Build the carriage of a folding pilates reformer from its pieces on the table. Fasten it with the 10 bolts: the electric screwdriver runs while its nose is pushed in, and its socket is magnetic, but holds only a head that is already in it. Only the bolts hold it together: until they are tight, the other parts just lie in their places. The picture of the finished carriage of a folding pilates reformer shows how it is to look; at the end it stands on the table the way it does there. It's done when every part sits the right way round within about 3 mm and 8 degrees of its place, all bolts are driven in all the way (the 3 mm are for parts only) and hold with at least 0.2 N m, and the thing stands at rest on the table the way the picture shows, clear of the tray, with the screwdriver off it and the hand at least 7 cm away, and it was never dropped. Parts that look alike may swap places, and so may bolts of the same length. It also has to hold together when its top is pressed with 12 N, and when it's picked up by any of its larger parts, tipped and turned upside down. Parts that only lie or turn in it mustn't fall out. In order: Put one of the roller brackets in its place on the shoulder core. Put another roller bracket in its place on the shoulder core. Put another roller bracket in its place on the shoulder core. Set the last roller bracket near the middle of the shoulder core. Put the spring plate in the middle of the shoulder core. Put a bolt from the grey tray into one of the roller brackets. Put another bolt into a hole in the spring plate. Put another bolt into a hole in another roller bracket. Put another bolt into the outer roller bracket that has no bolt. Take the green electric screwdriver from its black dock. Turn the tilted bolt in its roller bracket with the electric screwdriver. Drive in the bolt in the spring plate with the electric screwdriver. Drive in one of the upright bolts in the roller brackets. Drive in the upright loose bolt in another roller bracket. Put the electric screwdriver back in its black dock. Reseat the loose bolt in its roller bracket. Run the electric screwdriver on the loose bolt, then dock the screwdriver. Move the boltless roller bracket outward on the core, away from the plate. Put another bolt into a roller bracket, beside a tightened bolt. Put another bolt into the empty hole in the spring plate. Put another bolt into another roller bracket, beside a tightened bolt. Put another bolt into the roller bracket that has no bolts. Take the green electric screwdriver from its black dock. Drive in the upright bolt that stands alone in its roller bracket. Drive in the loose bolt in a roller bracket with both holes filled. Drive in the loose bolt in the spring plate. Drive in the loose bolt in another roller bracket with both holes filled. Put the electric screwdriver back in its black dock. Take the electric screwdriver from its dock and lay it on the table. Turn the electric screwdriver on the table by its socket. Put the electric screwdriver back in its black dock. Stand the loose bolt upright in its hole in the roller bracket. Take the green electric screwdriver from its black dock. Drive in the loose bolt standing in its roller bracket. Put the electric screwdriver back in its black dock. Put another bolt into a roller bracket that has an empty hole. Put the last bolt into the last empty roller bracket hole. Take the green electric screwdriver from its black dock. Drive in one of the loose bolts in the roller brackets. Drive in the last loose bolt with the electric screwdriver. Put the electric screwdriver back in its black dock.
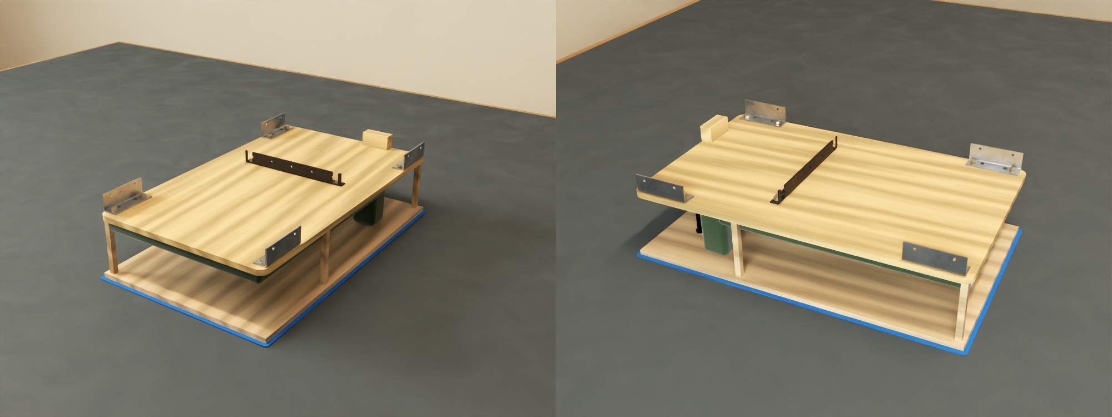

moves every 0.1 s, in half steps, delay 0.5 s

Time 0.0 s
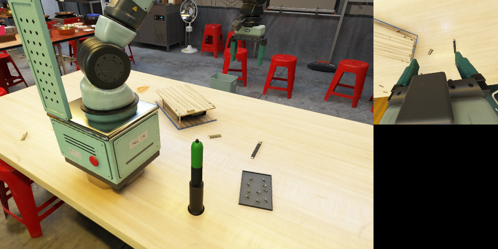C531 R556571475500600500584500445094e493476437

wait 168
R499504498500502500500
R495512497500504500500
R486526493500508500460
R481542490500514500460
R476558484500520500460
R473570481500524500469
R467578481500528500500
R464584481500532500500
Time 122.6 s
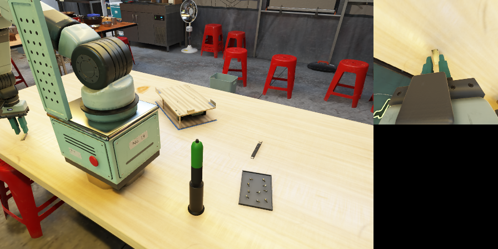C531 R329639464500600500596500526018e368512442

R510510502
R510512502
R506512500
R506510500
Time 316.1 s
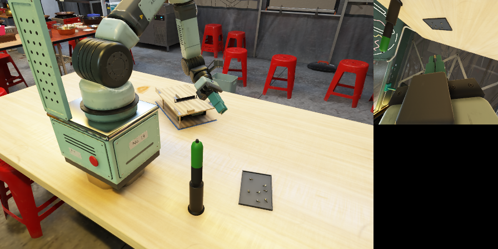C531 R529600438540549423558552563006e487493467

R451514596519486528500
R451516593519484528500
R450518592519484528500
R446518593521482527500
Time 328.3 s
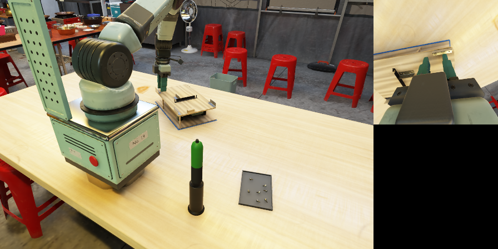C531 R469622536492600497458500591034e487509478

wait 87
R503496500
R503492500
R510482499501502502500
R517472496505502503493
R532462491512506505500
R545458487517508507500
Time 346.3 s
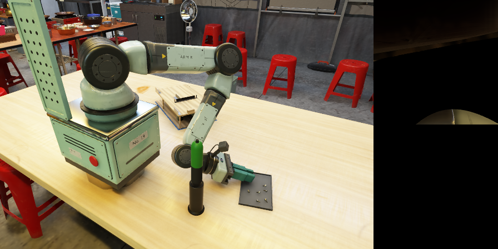C531 R552639396593536499501500600011e529559444

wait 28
R500498500
R499494498
R500484500
R501476504
R508466515498500504500
R511460525497500508500
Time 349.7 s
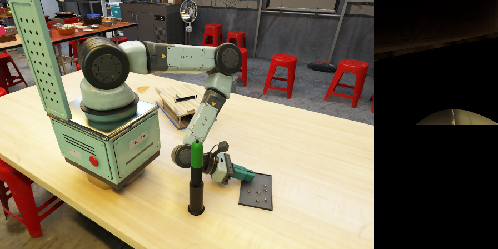C531 R552639396593536499501500600006e529559444

R517456541496498514500
R522454555495498518500e467386550
R524454567491498524500
R520452575491496526500
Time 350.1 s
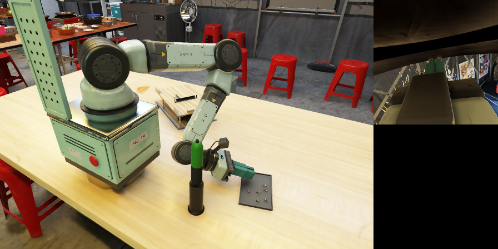C531 R553634397593536499501501600006e528554446

R522448579491496529500e423352533
R523446581491496529500
R519450582492494531500
R510460579494494529500e415408516
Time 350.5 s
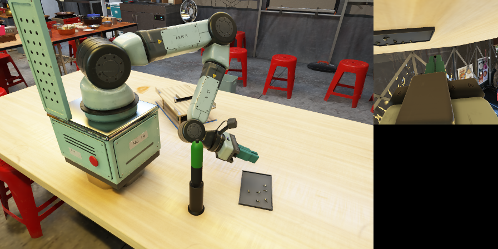C531 R557625408588548498500505600006e521532456

R496472578492494528500
R481480585492494528500
R464492587494494529500
R450502586494494529500
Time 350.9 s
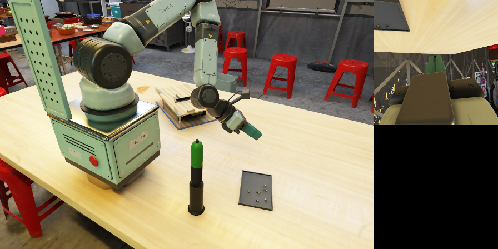C531 R561614425576565498494510599006e504503461

R440504589495492531500
R434500592495492531500
R434500589495492531500
R435502586497492530500
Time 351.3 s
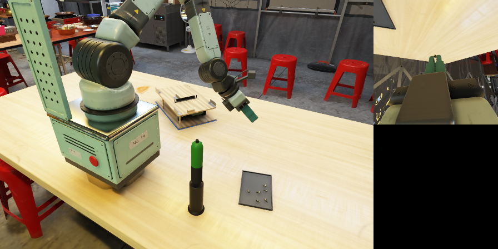C531 R558610442562578497488513598006e490491463

R434504576497490530500
R429508562497490530500
R419514547497492530500
R406518535499492530500e505494490
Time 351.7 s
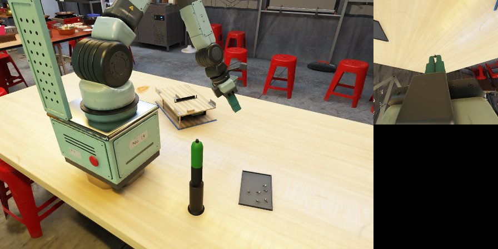C531 R544610461544590497479514597006e480485464

R398520523499490530500
R391518515499490530500e515494481
R396518511498492528500
R411518511500492524500
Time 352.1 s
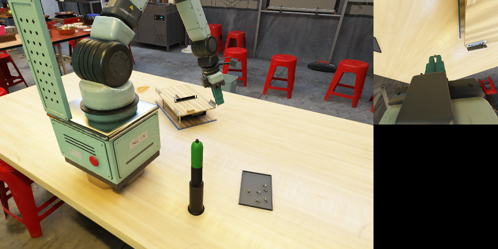C531 R529612474524597496470511595006e480483461

R424524510500494521500
R443524510502496517500
R466524506502496511500
R484522500
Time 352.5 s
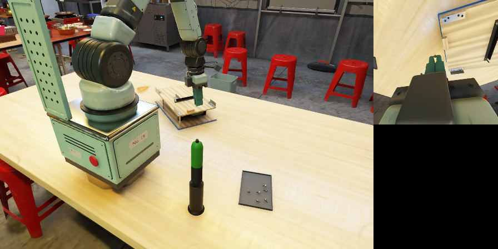C531 R507615478505600496462505592006e482482459

R496516498
R500512500
hold
hold
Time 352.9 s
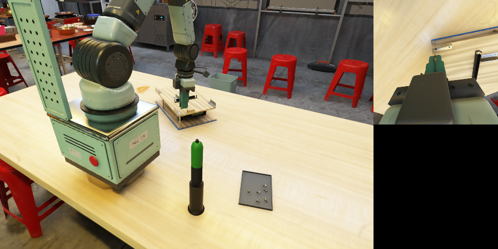C531 R495620480493600496458500591006e486485459

hold
hold
hold
hold
